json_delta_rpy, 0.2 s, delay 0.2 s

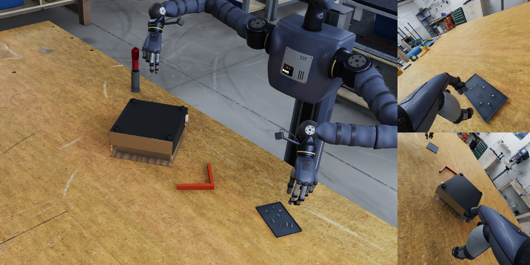R 388 -506 209, -2 -3 -100, 80 60 -4, 69, tips 15 5 124, 24 89 125, 6 89 125, -10 40 66, -22 39 60. L 533 297 76, 17 -12 -98, -68 -73 -3, 40, tips 15 -19 125, 24 -74 126, 6 -74 125, -10 -40 66, -21 -39 59. Base. Camera 1741 876 1152, -64 -53 -55, -67 74 6

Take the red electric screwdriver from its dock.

{"right": {"position": {"x": -10.5, "y": -39.9, "z": 9.8}, "rotation": {"roll": -0.2, "pitch": -0.1, "yaw": -1.6}}, "left": {"position": {"x": -2.9, "y": -1.2, "z": -16.1}, "rotation": {"roll": -1.1, "pitch": -1.0, "yaw": 5.2}, "grip": 0.43}}
